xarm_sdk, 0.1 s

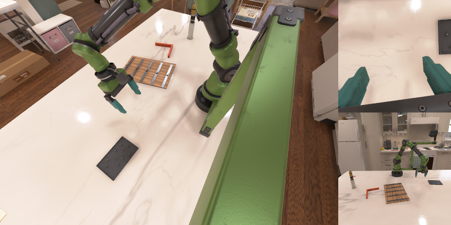R 292 264 124, -34 -2 -94, -4 100 0, 94. Camera 12 442 530, 24 -44 -87, -88 -48 0
arm.set_servo_cartesian([292.3, 264.1, 124.3, -179.9, -19.8, -177.5])
arm.set_gripper_position(850)

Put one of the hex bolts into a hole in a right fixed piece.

arm.set_servo_cartesian([282.5, 314.6, 127.3, -179.9, -18.7, -179.0])
